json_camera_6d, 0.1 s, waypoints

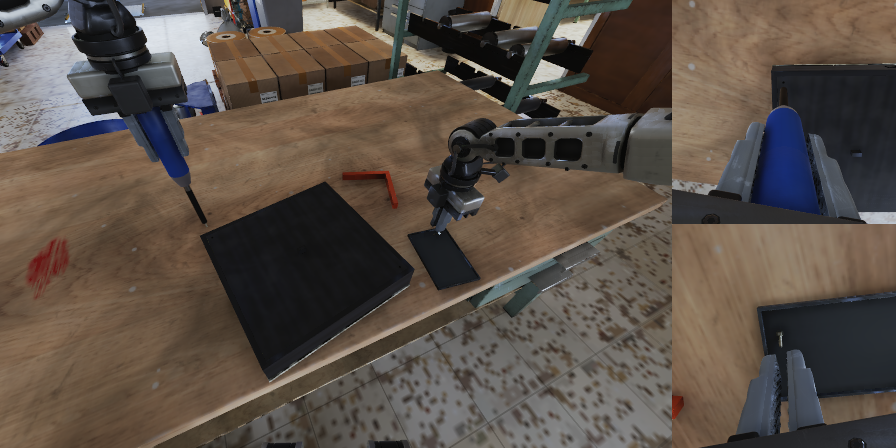R 228 -1 628, -1 66 75, 37 70 -62, 7. L -255 -113 427, 0 67 74, 94 -26 24, 31. Base. Head -1 48. Camera 1274, 0 -67 -75
{"right": {"position": [0.228, -0.001, 0.628], "rotation": [0.930, -0.270, 0.249, 0.368, 0.696, -0.616], "gripper": 0.007}, "left": {"position": [-0.255, -0.113, 0.427], "rotation": [-0.351, -0.697, 0.625, 0.936, -0.260, 0.236], "gripper": 0.031}, "base": [0.000, 0.000, 0.000], "head": [-0.014, 0.842]}

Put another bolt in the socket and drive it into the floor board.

{"right": {"position": [0.229, 0.011, 0.641], "rotation": [0.932, -0.266, 0.246, 0.362, 0.697, -0.620], "gripper": 0.009}, "left": {"position": [-0.254, -0.114, 0.425], "rotation": [-0.349, -0.697, 0.626, 0.937, -0.257, 0.236], "gripper": 0.000}, "base": [0.000, 0.000, 0.000], "head": [-0.027, 0.843]}
